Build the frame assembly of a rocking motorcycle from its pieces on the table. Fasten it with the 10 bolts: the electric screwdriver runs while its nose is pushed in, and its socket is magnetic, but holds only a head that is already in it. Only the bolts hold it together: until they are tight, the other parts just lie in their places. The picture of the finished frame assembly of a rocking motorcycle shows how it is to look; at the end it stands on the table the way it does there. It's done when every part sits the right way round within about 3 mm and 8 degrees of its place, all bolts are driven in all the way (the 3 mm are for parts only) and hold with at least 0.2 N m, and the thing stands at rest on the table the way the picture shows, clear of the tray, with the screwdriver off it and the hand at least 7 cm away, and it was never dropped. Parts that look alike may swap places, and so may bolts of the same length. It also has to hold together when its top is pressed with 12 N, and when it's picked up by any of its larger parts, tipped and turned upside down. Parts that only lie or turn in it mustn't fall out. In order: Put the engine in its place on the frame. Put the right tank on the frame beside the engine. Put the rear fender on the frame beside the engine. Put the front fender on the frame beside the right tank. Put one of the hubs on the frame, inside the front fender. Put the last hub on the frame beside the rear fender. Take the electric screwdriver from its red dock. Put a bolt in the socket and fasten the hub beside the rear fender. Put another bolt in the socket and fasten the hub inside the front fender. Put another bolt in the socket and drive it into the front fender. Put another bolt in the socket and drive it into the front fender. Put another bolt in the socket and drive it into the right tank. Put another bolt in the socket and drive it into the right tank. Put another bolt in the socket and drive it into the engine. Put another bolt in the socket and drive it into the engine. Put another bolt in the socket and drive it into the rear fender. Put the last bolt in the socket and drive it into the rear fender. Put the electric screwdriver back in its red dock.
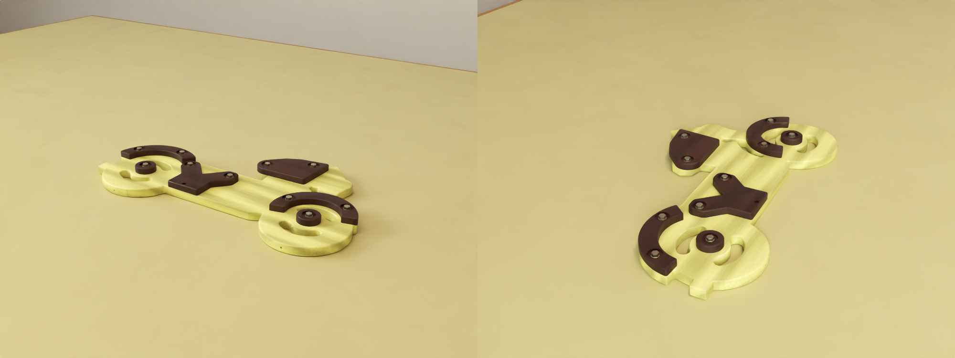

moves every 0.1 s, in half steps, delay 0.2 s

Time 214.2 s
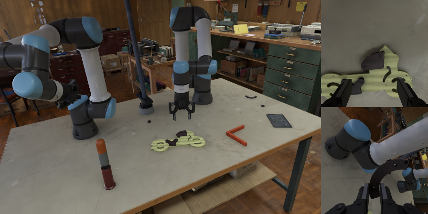C525 R406578467508547588554424536016 L517638511499600492600501500070

R597536513530502494500 L451442487449500505500
R597542513530502494500 L453442486446500503500
R596544514528500497500 L453444486446500503500
R595544512528500497500 L452444484446500503500
R594546510527502497500 L452444483446500503500
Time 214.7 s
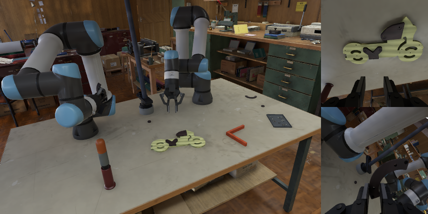C525 R435586471509518598550414511016 L503620507496585447600504499030

R594546510527502497500 L453442480446500503500
R595546512524502496500 L452442478446500503500
R596548516524502496500 L451442474448500503500
R596548516523500499500 L454448471452500502500
R597546518523500499500 L458460464461500503500
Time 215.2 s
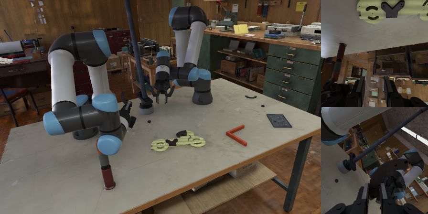C525 R461598474508495600547412492016 L490604502493550414600506496030

R590540522520502497500 L470476462471500501500
R577532529516502499500 L486492465484500501500
R560522533512502498500 L494502477492502501500
R534510533508502499500
R513502525
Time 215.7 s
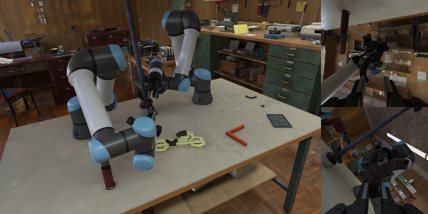C525 R482608479506479597546414478016 L482596495493527404600507495030

L501500497
R501500502500500500500
hold
hold
hold
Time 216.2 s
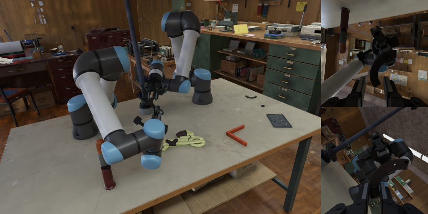C525 R487609483507475597545415474016 L482597493492526404600507494030

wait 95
L500502494
L499502485
L499504477
L497506478
L498506482
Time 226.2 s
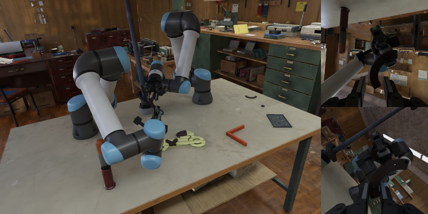C525 R487609483507475597545415474016 L482597490492526404600507494030

L497502486
L497502492
L499502496
hold
hold
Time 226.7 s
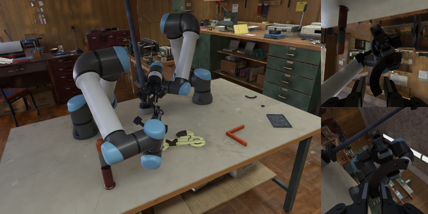C525 R487609483507475597545415474016 L481598487492526404600507494030

L500500500500502500470
hold
hold
hold
hold
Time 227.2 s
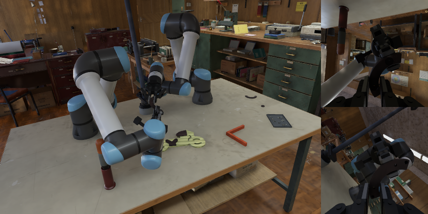C525 R486609483507475597545415474016 L481598487492526404600507493016

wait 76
R502500499500500500515
R502500499500500500513
hold
hold
hold
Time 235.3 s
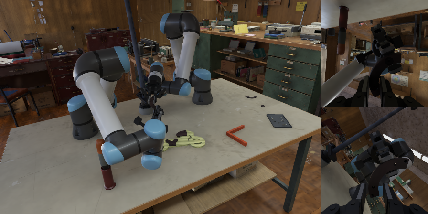C525 R487609483507475597545415475029 L481598487491526404600507493016

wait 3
R499500498 L501498504
R499502490 L502496518502500499500
R496506476 L501500534507500496500
R493512456 L499526540520506485500
R491516442 L498554537534512476500
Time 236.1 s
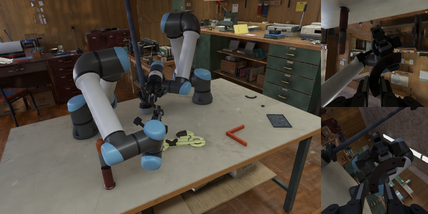C525 R487609482507475597545415475030 L482598489491527404600506493016

R486514441 L497574522545516472500
R484512453 L495580510549516471500
R485508469 L494580502552518472500
R490504482 L496576499555520475500
R495500491 L496570499556520479500
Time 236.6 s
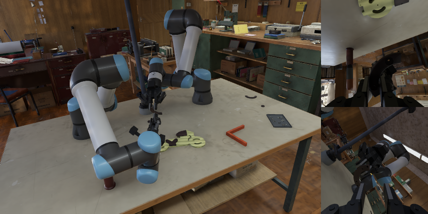C525 R483613468507475597545415475030 L481615496491560420597487480016

L496568499555520481500
L496570499554518484500
L495574497554518486500
L497578497555518488500
L497578499552516493500
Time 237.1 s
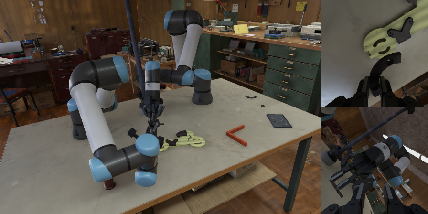C525 R482613467507475597545415475030 L479636495496594465588486454016

L498576501545514495500
L498570501535510497500
L500550500519504500500
L500528500
L500510500
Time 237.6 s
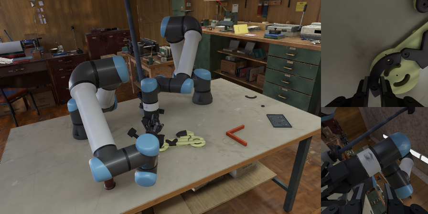C525 R482613467507475597545415475030 L479655495499600501582501442016

hold
hold
L500500500
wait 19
L500504500
L500506500
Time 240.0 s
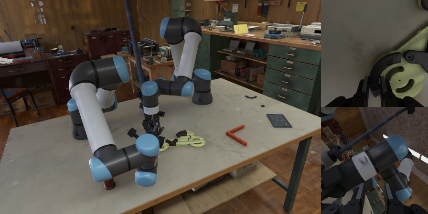C525 R482613467507475597545415474030 L479656495499600500582501442016

L500508500
L500508500
L500510500
L500508500
hold
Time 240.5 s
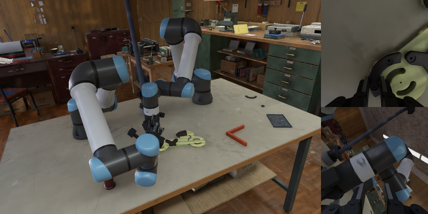C525 R482613467507475597545415474030 L479659495499600500582501442016

hold
hold
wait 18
L500500500500500500515
L500500500500500500509
hold
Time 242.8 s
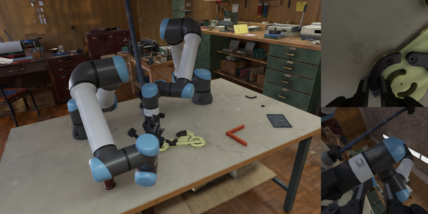C525 R482613467507475597545415474030 L479659495499600500582501442017

hold
hold
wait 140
L500496500
L500480500
L505460503500498500500
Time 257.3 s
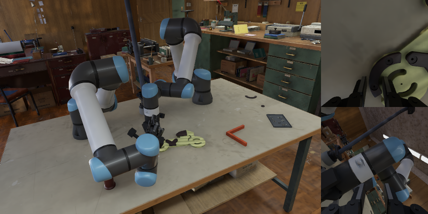C525 R482613467507475597545415474030 L479659495499600500582501442026

L530444515500492500500
L556440528502486499500
L576452538502482499500
L587468544502480499500
L594478546502478499500
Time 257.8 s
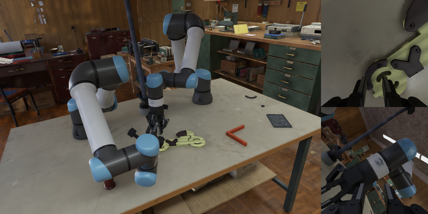C525 R482613467507475597545415474030 L489646500499600500586501450026

L596484546501476497500
L594488546501476497500
L595490548501474497500
L596490548502474499500
L598490547502474499511
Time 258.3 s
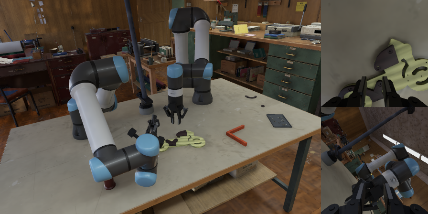C525 R482613467507475597545415474030 L515641512499600500595501470026

L600492546501472497500
L598492547501470497500
L598490547501470497500
L594490546503470497500
L594490546503470497500
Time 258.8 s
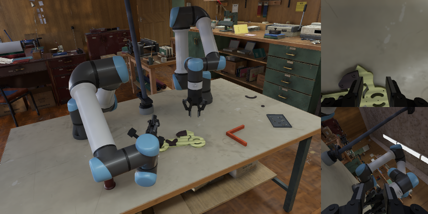C525 R482613467507475597545415474030 L541639525498600499600502496037

L595490548501470497500
L593490551501468497500
L595492554503468497500
L593492557503468497500
L590494560501468497500
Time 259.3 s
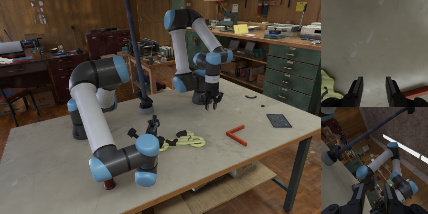C525 R482613467507475596545415474030 L566636538498600500597502525037

L587494563502468499500
L586496566504468499500
L584496567503468497500
L583496571503468497500
L579496572502468499500
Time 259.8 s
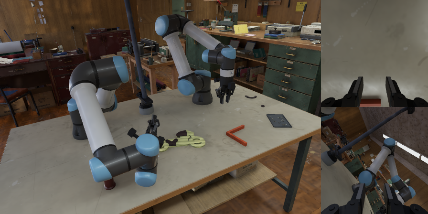C525 R482613467507475597545415474030 L590635555499600500586501552037

L578496573502468499500
L576498575503470497500
L575500578503470497500
L575500578502470499500
L575498578502470499500
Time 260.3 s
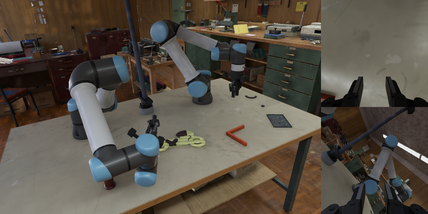C525 R482613467507475597545415474030 L610634575499600499567501574037

L576498580504472499500
L574498581504472499500
L574498581502474499500
L576500582502474499500
L574502581502476499500
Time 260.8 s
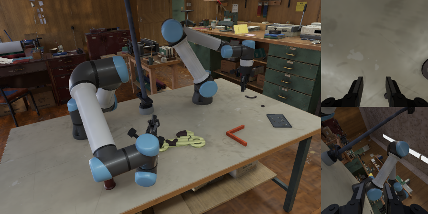C525 R482613467507475597545415474030 L630634596499600499546501589037

L573502579503476497500
L575504578503478497500
L574508576502480499500
L566516569502482499500
L553522556501486497500
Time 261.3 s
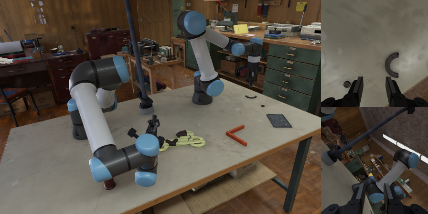C525 R482613467507475597545415474030 L650635616499600500526501597037

L534524537501492497500
L520522521502494499500
L509514508
hold
hold
